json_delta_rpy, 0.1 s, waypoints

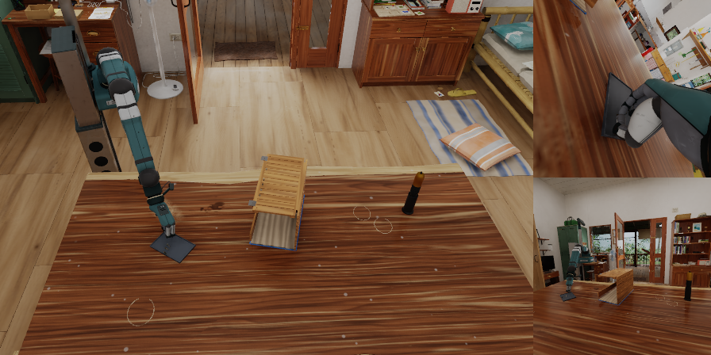R 119 -757 15, -14 -15 -98, 26 -96 11, 0, tips 17 38 106, 19 51 108, 6 44 72. Base. Camera 116 -1828 1282, 26 68 -69, 94 -35 1

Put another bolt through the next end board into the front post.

{"arm": {"position": {"x": -5.6, "y": 2.1, "z": 2.3}, "rotation": {"roll": -0.1, "pitch": 0.1, "yaw": -0.1}, "thumb": {"thumb_x": 0.0, "thumb_y": 0.8, "thumb_z": -0.2}, "index": {"index_x": 0.1, "index_y": -0.8, "index_z": -0.5}, "middle": {"middle_x": 0.0, "middle_y": 0.1, "middle_z": 0.2}}, "base": {"forward": -0.1, "left": 0.0, "turn_left": -0.1}}
